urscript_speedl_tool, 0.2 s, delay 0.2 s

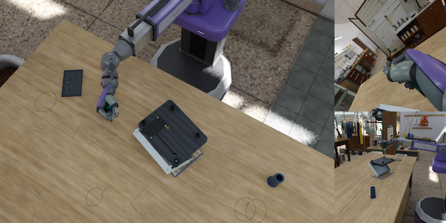R -193 987 390, 63 18 -75, -77 7 -63, 0, tips 35 65 102, 18 32 74, 6 29 74, -9 26 68, -20 27 69. Base. Camera 1300, -2 92 39, 100 2 0

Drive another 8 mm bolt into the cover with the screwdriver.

speedl(in_tool([0.100, -0.091, 0.136, 0.03, 0.25, -0.24]), a=5)
rq_move(255)
set_thumb([0.002, -0.008, 0.005])
set_index([0.000, 0.000, 0.000])
set_middle([0.000, 0.000, 0.000])
set_ring([0.000, 0.000, 0.000])
set_little([0.000, 0.000, 0.000])
set_base([0.000, 0.000, 0.00])
